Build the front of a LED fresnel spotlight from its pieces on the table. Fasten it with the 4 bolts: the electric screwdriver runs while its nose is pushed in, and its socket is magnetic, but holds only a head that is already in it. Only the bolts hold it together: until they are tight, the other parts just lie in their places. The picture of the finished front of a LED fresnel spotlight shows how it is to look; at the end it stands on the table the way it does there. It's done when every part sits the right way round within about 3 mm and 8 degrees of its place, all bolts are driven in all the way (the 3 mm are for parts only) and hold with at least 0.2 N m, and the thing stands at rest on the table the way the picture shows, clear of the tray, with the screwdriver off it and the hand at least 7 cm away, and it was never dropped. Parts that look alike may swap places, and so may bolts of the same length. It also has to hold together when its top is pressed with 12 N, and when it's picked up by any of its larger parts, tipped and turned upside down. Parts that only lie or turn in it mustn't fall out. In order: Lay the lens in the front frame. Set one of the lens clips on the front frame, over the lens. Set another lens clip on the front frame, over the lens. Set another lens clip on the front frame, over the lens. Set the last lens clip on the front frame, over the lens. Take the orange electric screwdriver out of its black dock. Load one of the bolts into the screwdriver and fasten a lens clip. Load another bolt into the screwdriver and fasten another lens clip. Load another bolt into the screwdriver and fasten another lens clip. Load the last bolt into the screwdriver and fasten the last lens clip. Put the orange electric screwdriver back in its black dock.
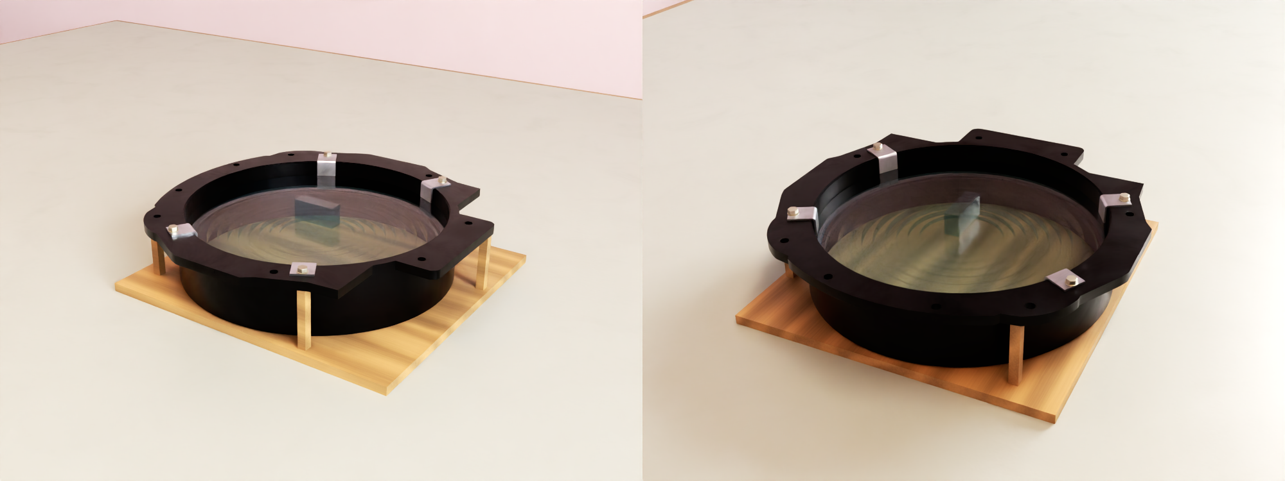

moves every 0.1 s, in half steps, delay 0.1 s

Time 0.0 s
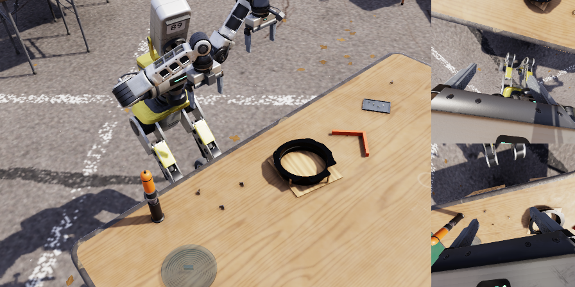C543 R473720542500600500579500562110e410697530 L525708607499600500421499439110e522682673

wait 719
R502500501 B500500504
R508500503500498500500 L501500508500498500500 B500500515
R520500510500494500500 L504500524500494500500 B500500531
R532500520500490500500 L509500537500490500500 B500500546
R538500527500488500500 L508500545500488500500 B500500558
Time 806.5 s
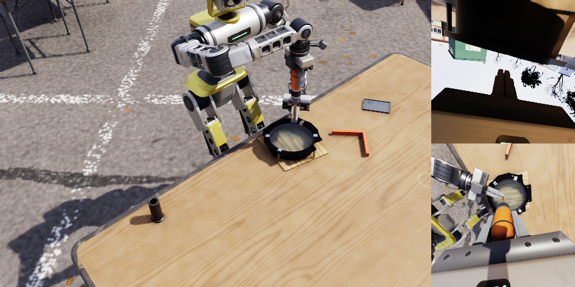C543 R555726566500600501552501414036e488682543 L555771566479511403598501479001e577768691

R500500500501392498500
R500500500501392498500
R500498500500420500500
R500498500500498500500
R500500500500556500500e496488502
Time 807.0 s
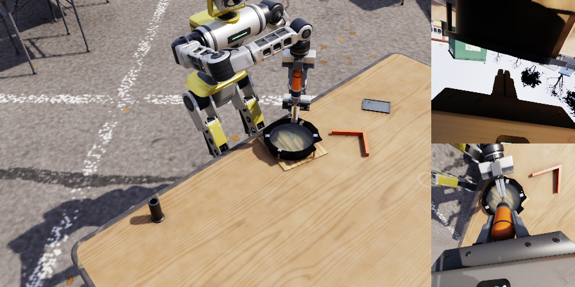C543 R555726566500600501598501480036e489686542 L555771566479511403598501479002e577768691

R499500502500546500500
R499498502500516500500
hold
hold
R500500500500500500500
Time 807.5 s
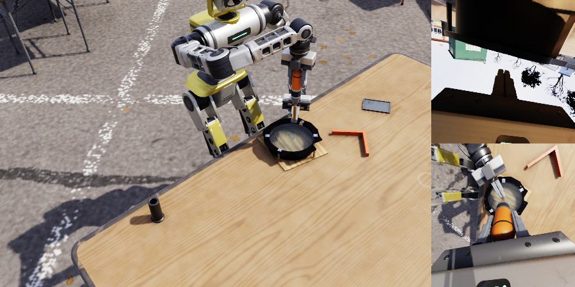C543 R555726566500600501589501455036e488685542 L555771566479511403598501479001e577768691

hold
hold
hold
hold
hold
hold
hold
hold
hold
L499498502
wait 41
L500500500500500500515
L500500500500500500513
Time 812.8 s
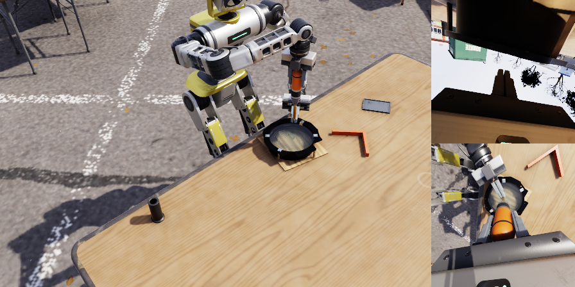C543 R555726566500600502589501455036e488685542 L555771566479511403598501479002e577768691

hold
hold
hold
R500490500
R500484500
R500476500
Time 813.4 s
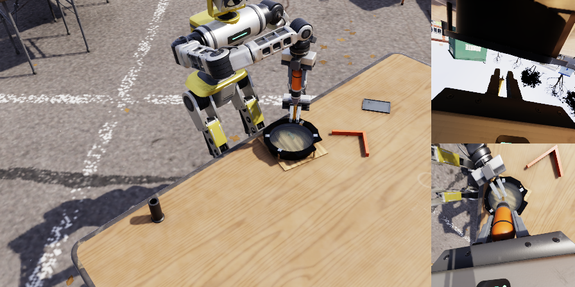C543 R555725566500600501589501455036e488685542 L555771566479511403598501479015e577768691

R499472502
R499474502
R502480501
R502488501
hold
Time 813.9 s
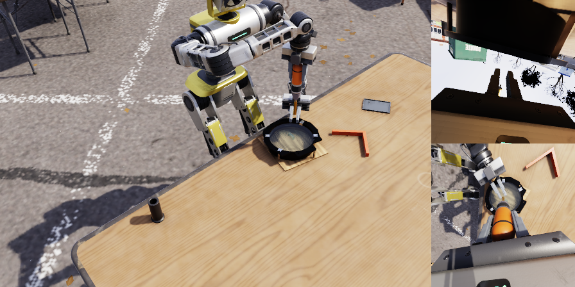C543 R555720566500600501589501455036e488682544 L555771566479511403598501479015e577768691

hold
hold
hold
R498496499
hold
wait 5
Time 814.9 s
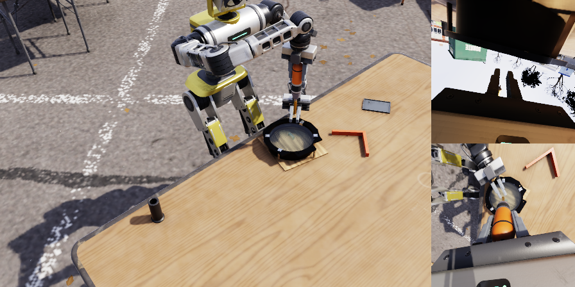C543 R555720566500600501589501455036e488682544 L555771566479511403598501479015e577768691

hold
hold
hold
hold
hold
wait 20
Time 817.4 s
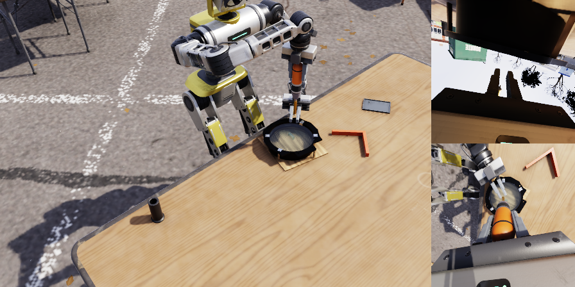C543 R555720566500600501589501455036e488682544 L555771566479511403598501479015e577768691

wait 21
R504496498 L502500504
R509492495500504500500 L504498511500500500495
R526496490500510500500 L516496522504500498500
R546504480498516499500 L529494531511500493500
R564518474498520499500 L547496534519502489500
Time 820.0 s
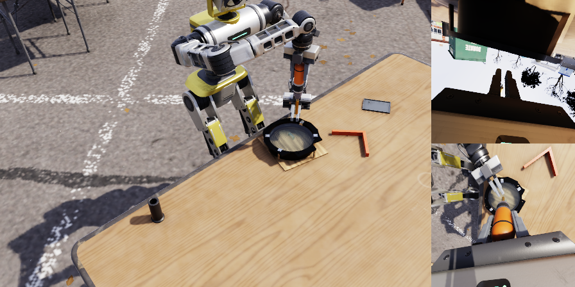C543 R558719565500600501588501452036e490681545 L556770569479512403598501479009e578766693

R571530467498524499500 L559496535525502487500
R566540470498522499500 L565494533528502484500
R553542478498518499500 L567496534528504484500
R534534486498514499500 L569500536528504484500
R518522494 L569502536529504485500
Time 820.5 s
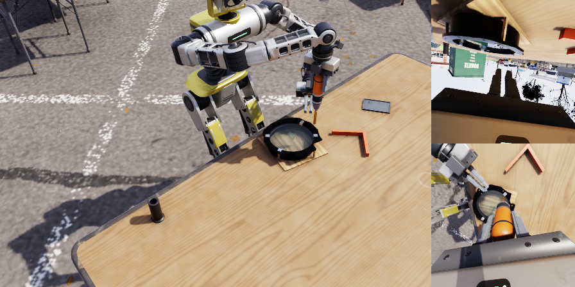C543 R574728558500600500577500436036e503686554 L572769578480536409597493476009e593750699

R505512496500502500500 L569502536529506485500
L570504537529506485500
L570506537529506485500
L570506537529506485500
L569508538529508485500
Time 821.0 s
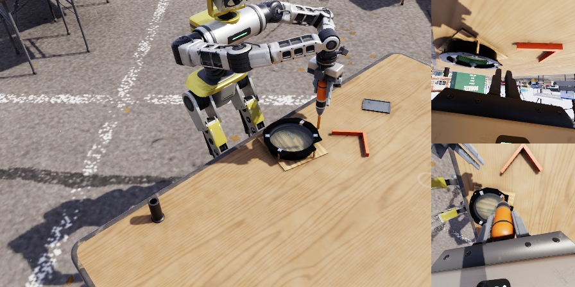C543 R577732556500600500574500433036e505688555 L591770588483562424594487468009e603732702

L569510538531508486500
L569512538530508488500
L569512538530508488500
L569514538531508486500
L567514537530508488500
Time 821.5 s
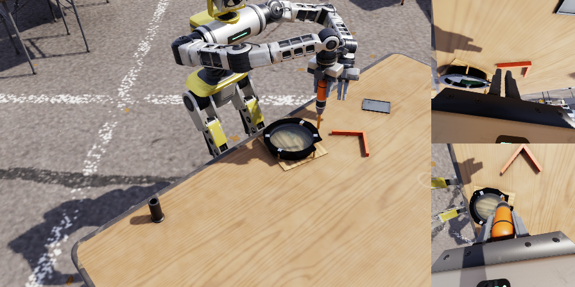C543 R577732557500600500575500433036e505688555 L610773599487583445589486457009e606727700

L568516540530510488500
L569516541531510489500
L570518540531510489500
L570520540531510489500
L569522541531510489500
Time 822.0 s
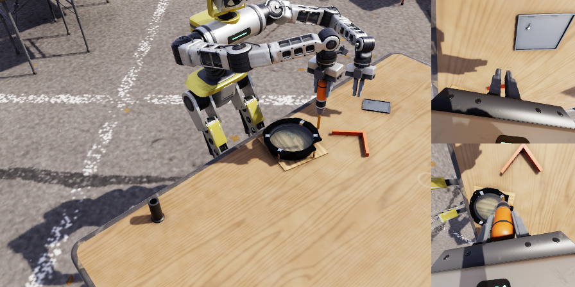C543 R577732557500600500575500433036e505688555 L629777609492596472583491445009e608728692

L565522540530510491500
L555526533526508492500
L540532524519506495500
L523532513511502496500
L509524505505500496500
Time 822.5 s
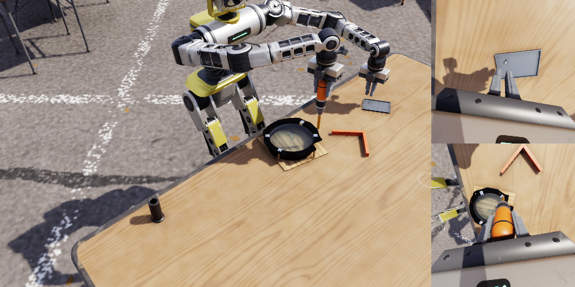C543 R577732557500600500575500433036e505688555 L644784619498600497578500437009e610729683

L503514502
hold
hold
hold
hold
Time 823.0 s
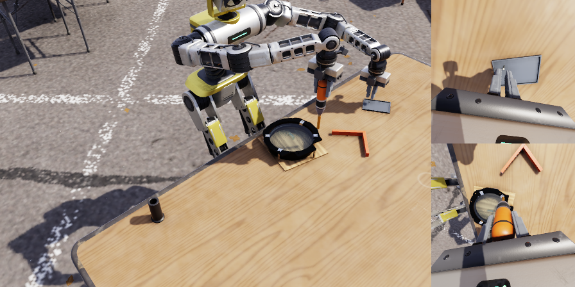C543 R577732557500600500575500433036e505688555 L646788619499600500578500437009e610730682

hold
hold
hold
hold
hold
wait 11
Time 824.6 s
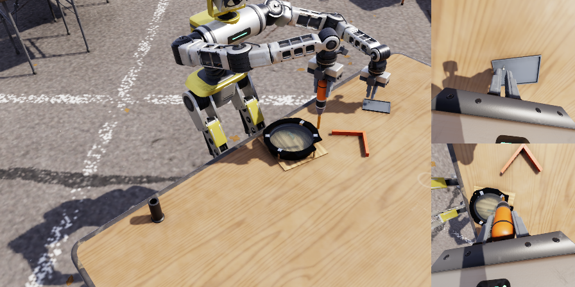C543 R577732557500600500575500433036e505688555 L646788619499600499578500437009e610730682

hold
hold
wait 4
R499500502
R499510502
R499518502
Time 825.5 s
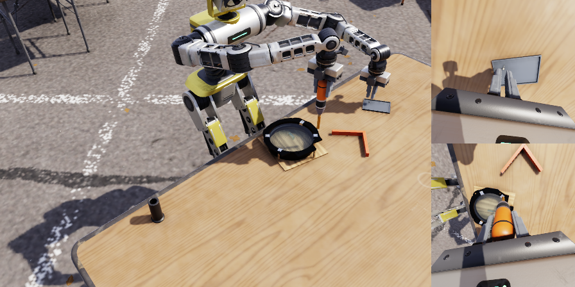C543 R577732557500600500575500433036e505688555 L646788619499600499578500437009e610730682

R499520502
R499518502
R500514500
R500510500
R500506500
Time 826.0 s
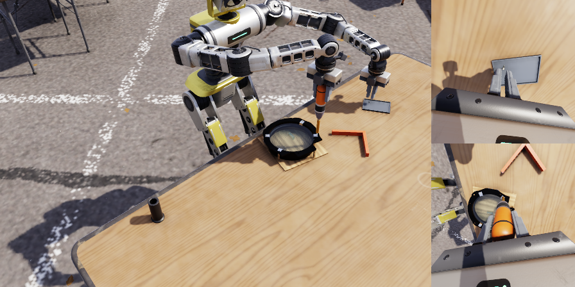C543 R577738557500600500575500433036e505691553 L646788619499600499578500437009e610730682

R500504500
R500504500
R500504500
hold
hold
R500502500
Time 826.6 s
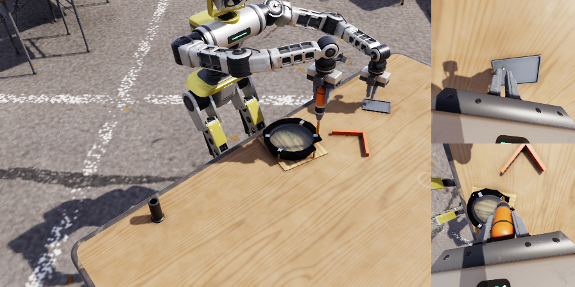C543 R577739557501600500575500433036e505692553 L646788619499600499578500437009e610730682

hold
hold
hold
hold
hold
hold
hold
R501502498
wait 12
R500502500
hold
hold
R500498500
R500492500
R500490500
R500488500
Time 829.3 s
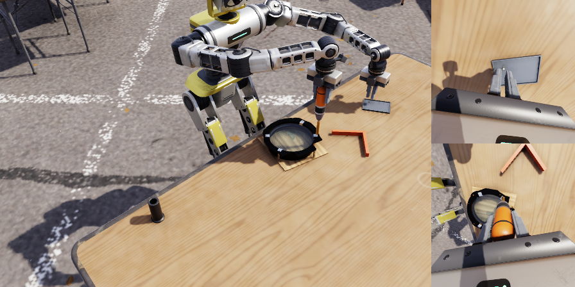C543 R577739557500600500574500433036e505692553 L646788619499600499578500437009e610730682

hold
hold
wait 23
R499498502
R499500502
R500504500
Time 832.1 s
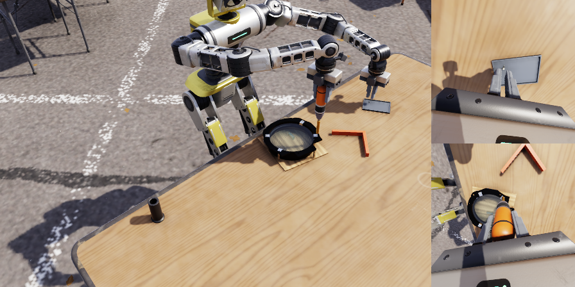C543 R577738557500600500575500433036e505691553 L646788619499600499578500437009e610730682

R500504500
R499504502
R499502502
hold
R500502500
R500504500
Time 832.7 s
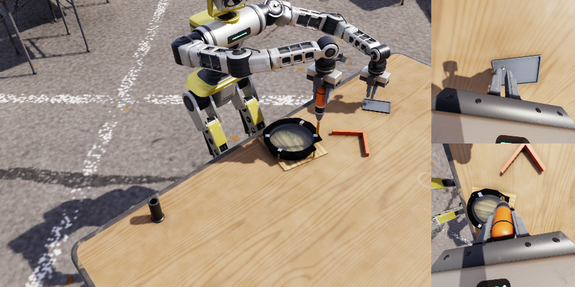C543 R577739557501600500575500433036e505692553 L646788619499600499578500437009e610730682

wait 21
R500500500
R500494500
R500490500
hold
R500492500
hold
